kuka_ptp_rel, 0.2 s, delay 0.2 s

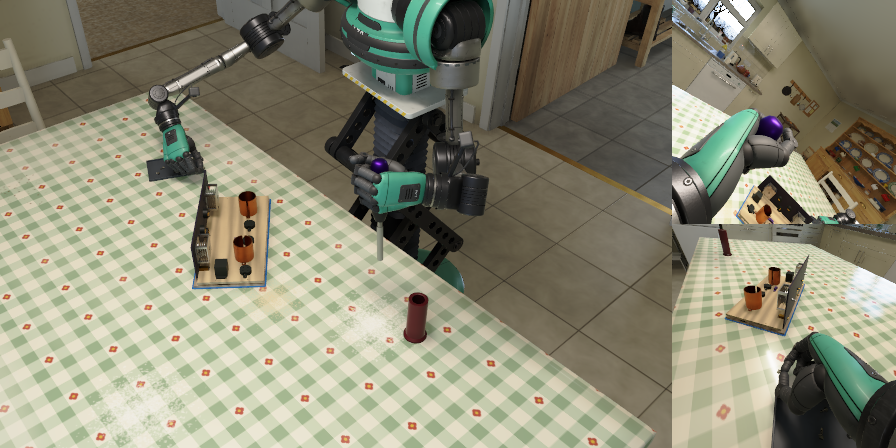R joints 33 34 -30 59 90 -79 -53, 455 -226 23, -41 26 -87, 54 84 0, 0, tips 18 38 106, 19 51 108, 7 44 68, -10 41 61, -21 40 55. L joints 8 12 53 107 99 -85 19, 404 386 370, 30 -95 -2, -93 -29 -21, 0, tips 35 -63 103, 20 -36 70, 6 -35 70, -9 -31 66, -21 -30 64. Torso joints 317. Base. Camera 989 1219 1069, -43 -64 -63, -83 56 -1

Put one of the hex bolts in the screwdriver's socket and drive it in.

R: PTP_REL {A1 0.65, A2 -2.19, A3 -0.59, A4 -1.49, A5 0.51, A6 -1.62, A7 1.42}
L: PTP_REL {A1 2.62, A2 0.37, A3 -6.36, A4 -0.21, A5 -0.07, A6 -1.19, A7 -2.52}
L: SET_middle({middle_x 1.0, middle_y -0.1, middle_z 0.1})
